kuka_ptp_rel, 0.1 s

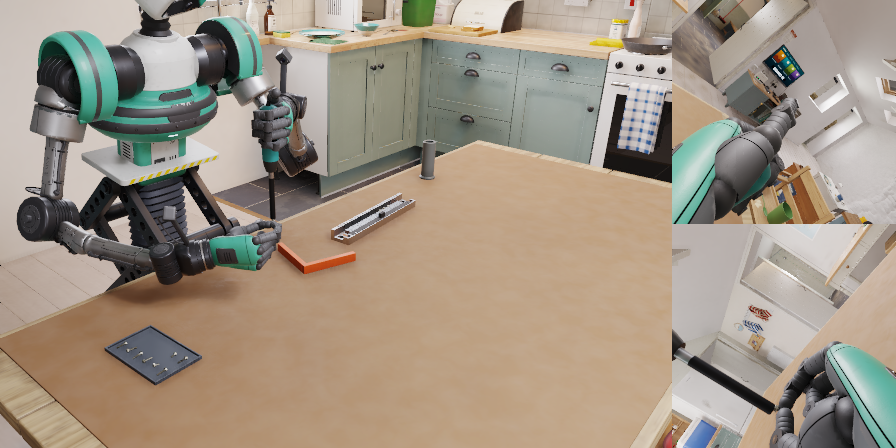R joints 7 22 -12 97 125 -39 -5, 501 -69 154, 1 98 18, 100 -1 4, 0, tips 17 40 106, 19 53 108, 6 45 62, -10 43 56, -22 42 51. L joints 40 12 -35 114 46 -38 82, 492 -135 372, -8 -100 3, -100 8 -2, 0, tips 65 -96 79, 22 -48 83, 5 -46 83, -11 -40 80, -29 -53 79. Torso joints 235. Base. Camera 1334 -843 658, -60 69 -41, 75 66 1

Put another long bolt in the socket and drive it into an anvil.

R: SET_thumb({thumb_x 1.0, thumb_y -0.1, thumb_z 0.0})
